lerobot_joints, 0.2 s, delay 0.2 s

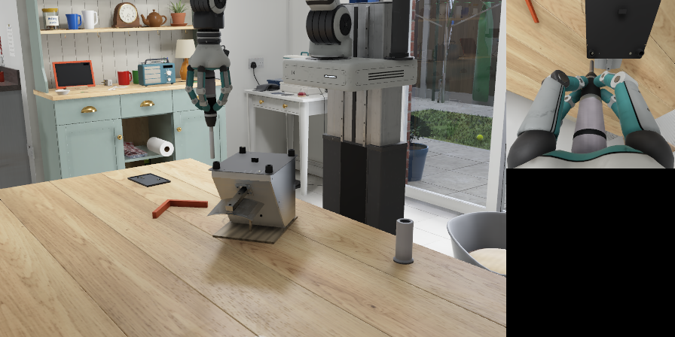R joints -18 30 98 0 51 -54, 595 170 359, 2 0 -100, 31 95 1, 25, tips 0 -20 145, 20 -6 146, 12 17 146, -12 17 146, -19 -5 146. Torso joints 835. Base. Camera 1339 1481 571, -54 -81 -24, -83 56 -2
{"j1.pos": -17.7, "j2.pos": 29.7, "j3.pos": 98.0, "j4.pos": -0.5, "j5.pos": 50.8, "j6.pos": -53.5, "grip.pos": 16, "thumb_x.pos": 0.0, "thumb_y.pos": -20.1, "thumb_z.pos": 145.5, "index_x.pos": 20.0, "index_y.pos": -5.8, "index_z.pos": 146.0, "middle_x.pos": 12.3, "middle_y.pos": 17.4, "middle_z.pos": 145.8, "ring_x.pos": -11.8, "ring_y.pos": 17.1, "ring_z.pos": 146.3, "little_x.pos": -19.0, "little_y.pos": -5.4, "little_z.pos": 146.0, "t1.pos": 834.8, "forward.pos": 0.0, "left.pos": 0.0, "turn_left.pos": 0.0}

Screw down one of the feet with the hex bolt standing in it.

{"j1.pos": -17.3, "j2.pos": 28.0, "j3.pos": 102.0, "j4.pos": -0.8, "j5.pos": 48.6, "j6.pos": -53.9, "grip.pos": 7, "thumb_x.pos": 0.0, "thumb_y.pos": -5.2, "thumb_z.pos": 137.4, "index_x.pos": -5.0, "index_y.pos": 6.0, "index_z.pos": 128.9, "middle_x.pos": -4.6, "middle_y.pos": -6.8, "middle_z.pos": 126.8, "ring_x.pos": 2.0, "ring_y.pos": -0.1, "ring_z.pos": 133.3, "little_x.pos": 11.0, "little_y.pos": 6.3, "little_z.pos": 123.0, "t1.pos": 834.9, "forward.pos": -0.2, "left.pos": 0.0, "turn_left.pos": 0.0}
